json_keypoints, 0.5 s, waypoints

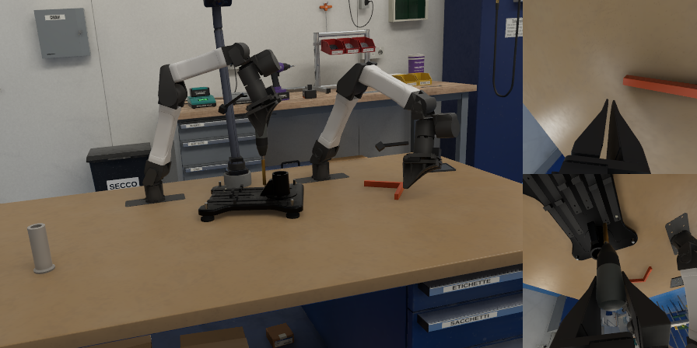R 238 43 990, 18 35 -92, -89 45 0, 37. L 417 438 813, 31 -26 -92, -60 69 -40, 7. Camera 1686 -300 1251, -94 22 -26, 24 97 -6
{"right": {"points": [215.9, 1.1, 1099.9, 263.4, 30.0, 989.7, 212.2, 56.0, 989.4]}, "left": {"points": [379.9, 469.3, 922.9, 408.8, 447.7, 807.6, 425.0, 429.2, 818.3]}}

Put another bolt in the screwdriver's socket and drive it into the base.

{"right": {"points": [216.0, 1.2, 1099.9, 258.9, 32.3, 989.7, 216.6, 53.8, 989.5]}, "left": {"points": [271.5, 591.8, 912.3, 291.2, 597.0, 793.3, 307.1, 575.9, 798.0]}}
